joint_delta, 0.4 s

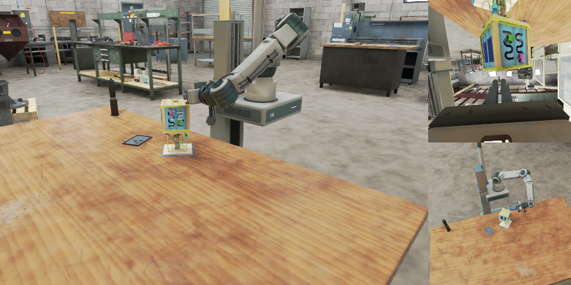R joints 36 63 -50 88 -26 82 -57, 72 -486 989, -96 20 -21, -21 -98 0, 6. Torso joints 507. Base. Camera 906 -1251 1231, -64 69 -35, 74 68 0

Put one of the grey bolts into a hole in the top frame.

R502503502497502500501499 B500500500
